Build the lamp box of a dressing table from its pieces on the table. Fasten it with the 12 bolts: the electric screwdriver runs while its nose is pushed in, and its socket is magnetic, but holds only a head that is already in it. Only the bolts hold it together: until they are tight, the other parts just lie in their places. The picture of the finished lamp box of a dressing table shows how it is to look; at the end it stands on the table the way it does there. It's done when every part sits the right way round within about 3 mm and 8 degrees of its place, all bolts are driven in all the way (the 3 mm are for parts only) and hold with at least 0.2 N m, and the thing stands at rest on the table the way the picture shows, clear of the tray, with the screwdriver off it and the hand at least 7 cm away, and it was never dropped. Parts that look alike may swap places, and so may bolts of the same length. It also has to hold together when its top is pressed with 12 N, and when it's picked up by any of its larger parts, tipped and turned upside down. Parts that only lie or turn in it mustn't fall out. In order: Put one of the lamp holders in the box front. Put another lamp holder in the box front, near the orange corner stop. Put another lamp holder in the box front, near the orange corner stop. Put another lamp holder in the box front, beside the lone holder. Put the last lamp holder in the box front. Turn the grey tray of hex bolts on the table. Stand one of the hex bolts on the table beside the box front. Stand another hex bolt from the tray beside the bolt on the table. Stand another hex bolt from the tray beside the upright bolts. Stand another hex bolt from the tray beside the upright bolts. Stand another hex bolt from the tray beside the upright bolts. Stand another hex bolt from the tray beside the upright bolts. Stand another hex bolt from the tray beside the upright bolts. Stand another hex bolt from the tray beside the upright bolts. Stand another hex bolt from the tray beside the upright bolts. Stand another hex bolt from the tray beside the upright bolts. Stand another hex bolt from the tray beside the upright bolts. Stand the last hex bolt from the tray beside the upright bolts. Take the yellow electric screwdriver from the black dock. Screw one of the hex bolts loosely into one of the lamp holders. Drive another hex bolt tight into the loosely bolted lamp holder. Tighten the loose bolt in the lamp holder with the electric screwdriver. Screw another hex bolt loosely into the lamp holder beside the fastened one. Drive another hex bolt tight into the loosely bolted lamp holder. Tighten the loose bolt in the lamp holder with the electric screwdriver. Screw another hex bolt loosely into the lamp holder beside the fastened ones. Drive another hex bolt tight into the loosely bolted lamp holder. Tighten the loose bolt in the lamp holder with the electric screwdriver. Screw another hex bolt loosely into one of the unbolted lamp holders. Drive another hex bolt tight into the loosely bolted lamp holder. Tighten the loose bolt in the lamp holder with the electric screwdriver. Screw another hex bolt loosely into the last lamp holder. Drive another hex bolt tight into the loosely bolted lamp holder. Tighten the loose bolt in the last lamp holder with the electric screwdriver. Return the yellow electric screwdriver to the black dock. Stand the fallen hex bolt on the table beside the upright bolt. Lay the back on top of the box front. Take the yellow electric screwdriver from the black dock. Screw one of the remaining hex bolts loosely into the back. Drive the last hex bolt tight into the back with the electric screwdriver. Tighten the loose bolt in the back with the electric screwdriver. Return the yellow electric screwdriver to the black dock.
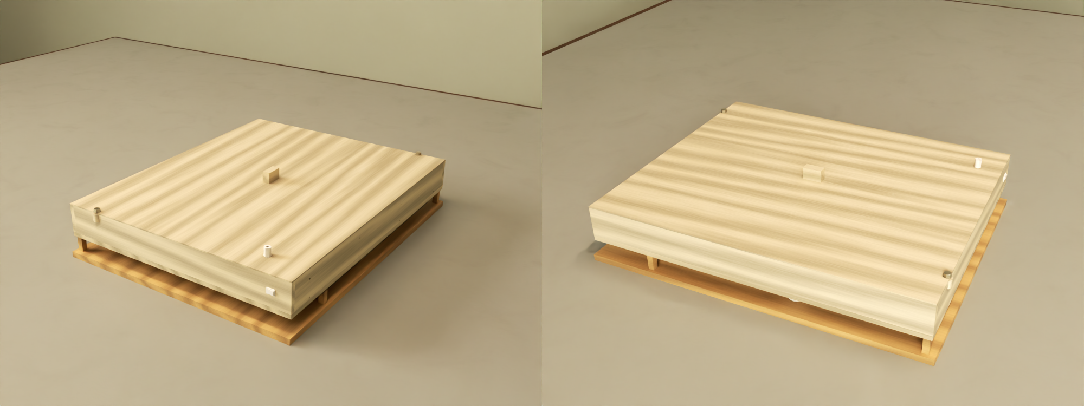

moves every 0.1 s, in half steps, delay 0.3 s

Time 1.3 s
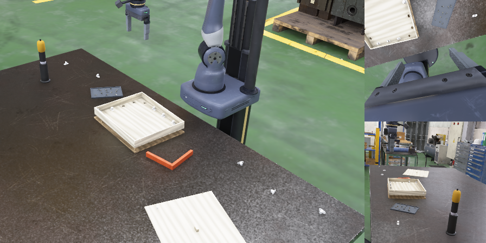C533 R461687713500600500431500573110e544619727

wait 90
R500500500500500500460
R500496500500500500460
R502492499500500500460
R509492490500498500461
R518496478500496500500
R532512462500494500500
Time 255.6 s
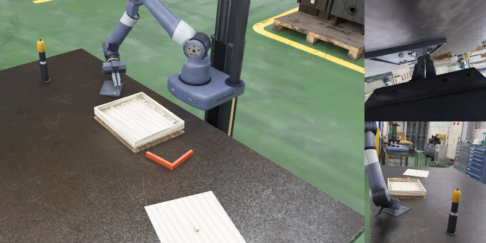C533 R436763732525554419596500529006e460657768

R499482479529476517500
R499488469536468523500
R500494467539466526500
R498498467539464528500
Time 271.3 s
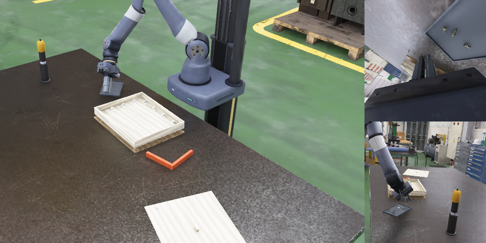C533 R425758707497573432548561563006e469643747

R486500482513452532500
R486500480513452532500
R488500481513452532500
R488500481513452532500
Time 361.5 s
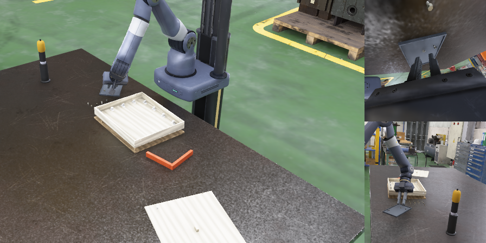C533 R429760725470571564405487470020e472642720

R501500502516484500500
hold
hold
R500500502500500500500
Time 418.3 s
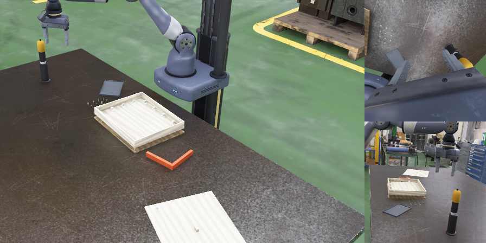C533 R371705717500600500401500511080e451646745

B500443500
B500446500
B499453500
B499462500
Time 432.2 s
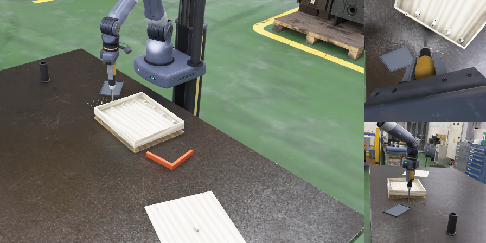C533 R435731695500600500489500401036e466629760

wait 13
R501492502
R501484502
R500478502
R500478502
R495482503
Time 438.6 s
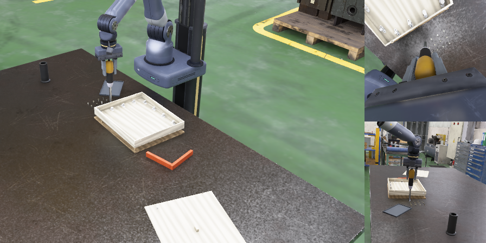C533 R432729696500600500408500461036e465628762

R500496502500586500500
R500496502500586500500
R500496502500582500500
R500496502500578500500
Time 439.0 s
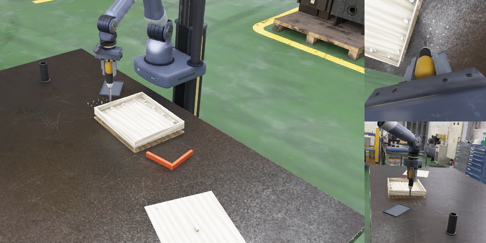C533 R432729696500600500403500525036e465628761

R500498502500576500500
R500498502500574500500
R500498502500548500500
R500500502500520500500
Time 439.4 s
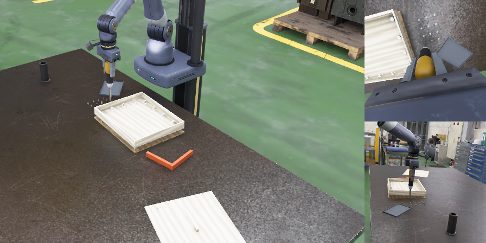C533 R432729696500600500435500576036e465628761

hold
R500500502
hold
hold
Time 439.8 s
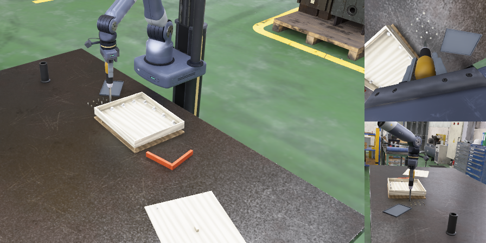C533 R431729696500600501460500592036e465628761

hold
hold
hold
hold
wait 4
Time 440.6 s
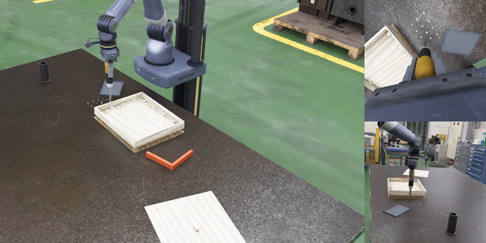C533 R431729696500600500460500592036e465628761

hold
hold
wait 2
R500496502
R500490502
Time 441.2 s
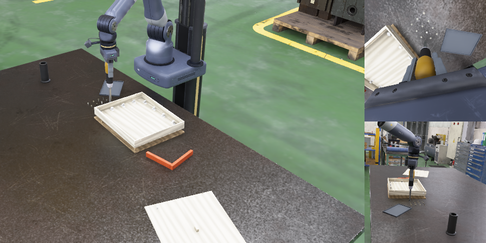C533 R431729696500600500460500592036e465628761

R500482500
R500478500
R496480501
R487482501
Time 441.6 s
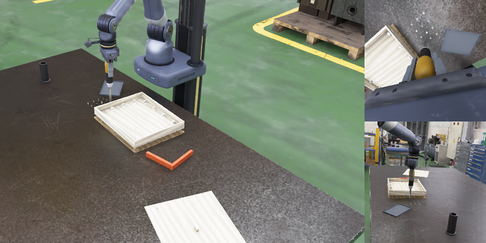C533 R431728696500600501460499592036e465628761

R484486500
R489492502
hold
hold
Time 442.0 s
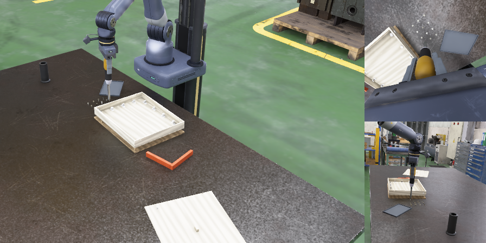C533 R430724696500600501460500592036e465628762

hold
hold
hold
hold
hold
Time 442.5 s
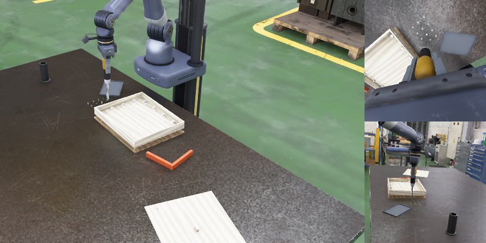C533 R429724696500600501460499592036e465628762

hold
hold
hold
hold
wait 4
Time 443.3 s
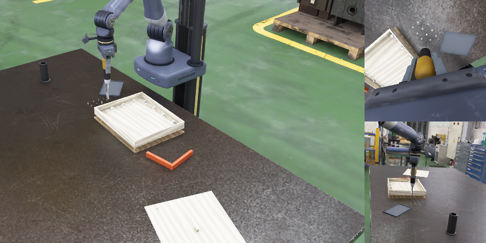C533 R429724696500600501460499592036e465628762

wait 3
R500494502
R500492502
R502484500
R506474501498498500500
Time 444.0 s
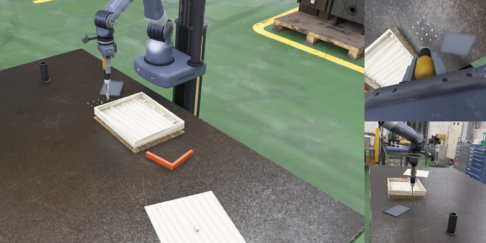C533 R429724696500600501460499592036e465628762

R516464500498494500500
R536454496500488502500
R560450492500480502500
R583454489500472500500
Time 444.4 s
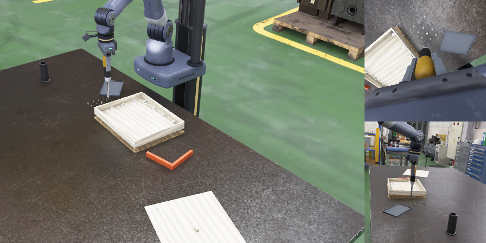C533 R430720695500600500459500591036e466627763

R598464487500466498500
R600470485500464498500
R602478486500464500500
R603488484500464500500
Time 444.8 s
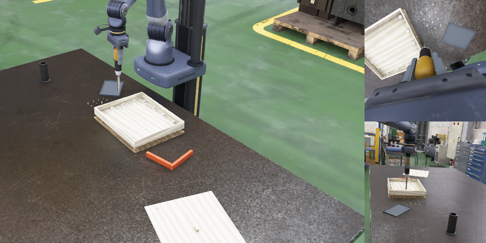C533 R444711693499600500444500583036e472625768

R587506488500470498500
R558528491499480498500
R527542498499490498500
R508536500
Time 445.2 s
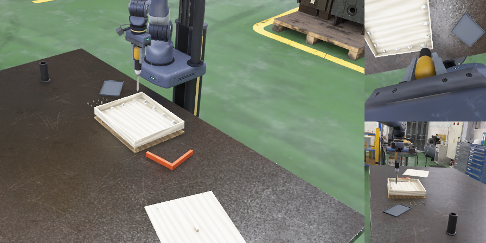C533 R466708689499600500424499565036e479624769

R502524500
R500514502
R497506503
hold
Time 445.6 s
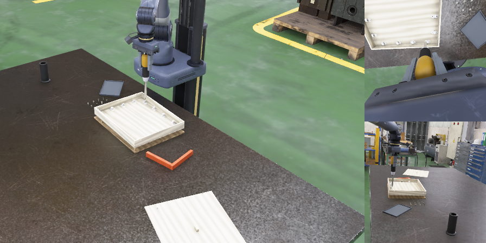C533 R472716688500600500420500559036e480624766

hold
hold
hold
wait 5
R500498502
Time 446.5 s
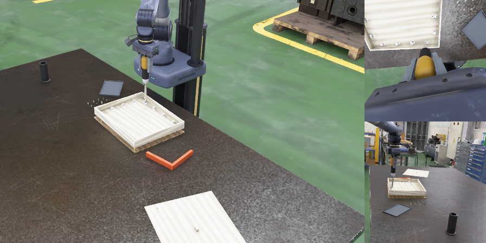C533 R472717688500600500420500560036e480625765

hold
hold
hold
hold
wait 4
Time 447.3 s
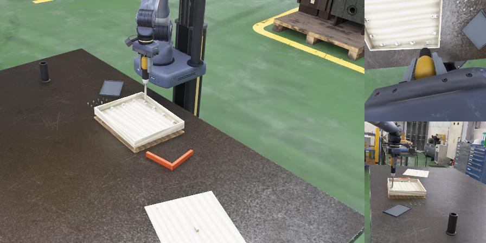C533 R472718688500600500420500560036e480625765

hold
R503502505
R506510508
R505512505
R501510504
R499506504
R500504502
hold
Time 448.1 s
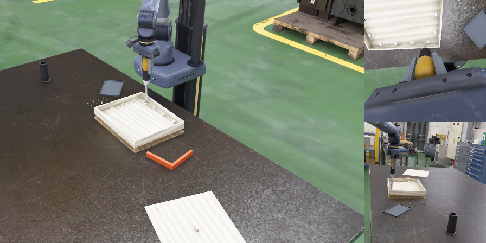C533 R473720689500600500420500560036e480625765

hold
hold
hold
hold
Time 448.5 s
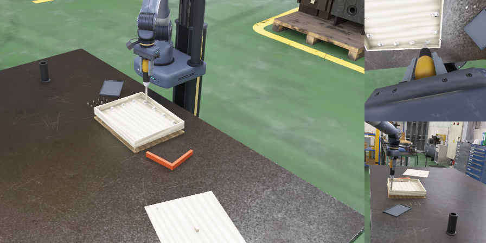C533 R473721689500600500420500560036e480625764

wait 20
R497500503
R496504507
R497506505
hold
R500498502
hold
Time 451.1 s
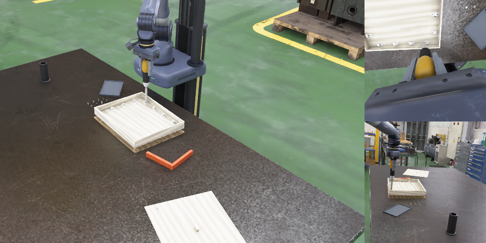C533 R473722689500600500420501559036e480625764

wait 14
R500498502
R500504500
R500506500
R500502502
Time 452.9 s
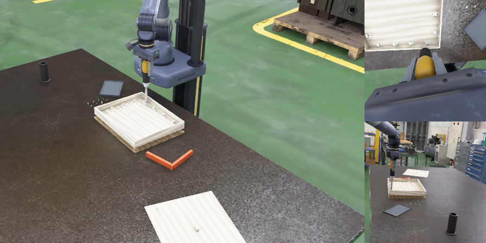C533 R473723689500600500420500560036e480625764

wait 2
R500504502
R500508502
R500510502
hold
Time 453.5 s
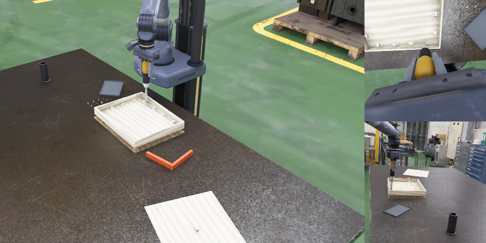C533 R473723689500600500420500560036e480625764

hold
R499506504
hold
hold
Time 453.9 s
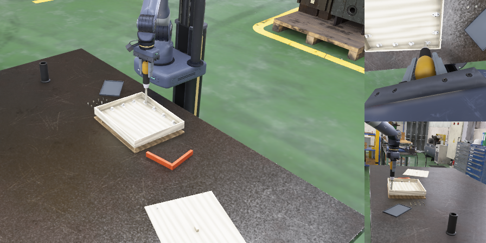C533 R473724689500600499420500560036e480625764

hold
R501502502
R501498502
hold
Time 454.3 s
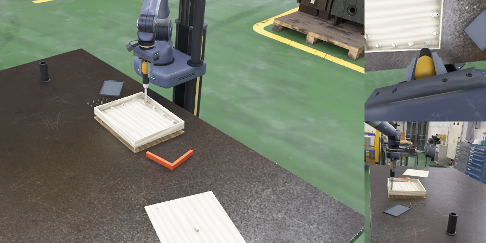C533 R473724689499600500420500560036e480625764

R500502502
hold
hold
R500502502500500500500
